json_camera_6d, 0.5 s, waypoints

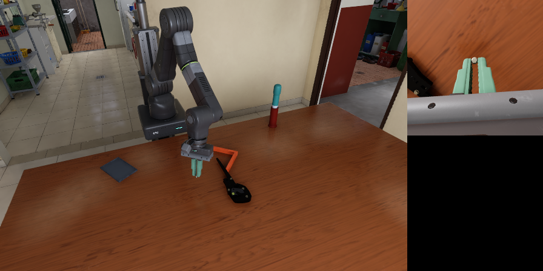R -27 142 934, -3 91 41, -94 -17 29, 8. Base. Camera 703, -4 -84 -55
{"arm": {"position": [-0.027, 0.142, 0.934], "rotation": [-0.336, 0.377, -0.863, -0.941, -0.168, 0.293], "gripper": 0.008}, "base": [0.000, 0.000, 0.000]}

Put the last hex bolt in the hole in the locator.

{"arm": {"position": [0.083, 0.157, 0.908], "rotation": [-0.411, 0.033, -0.911, -0.901, -0.162, 0.401], "gripper": 0.000}, "base": [0.000, 0.000, 0.000]}
